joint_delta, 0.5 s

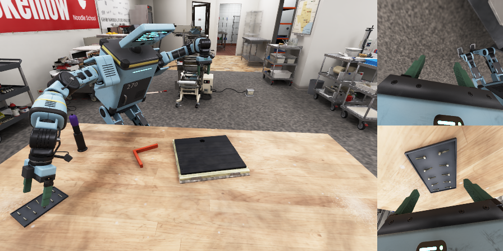R joints -42 119 19 39 -61 50 -122, 463 -825 52, 4 -42 -91, 100 9 0, 110. L joints 156 69 -106 112 -73 101 12, 440 371 257, 0 0 -100, -50 -86 0, 71. Torso joints 350. Base. Camera 1176 -927 594, -49 73 -47, 83 56 1

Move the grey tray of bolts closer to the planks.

R423513530460540480483500 B500500500
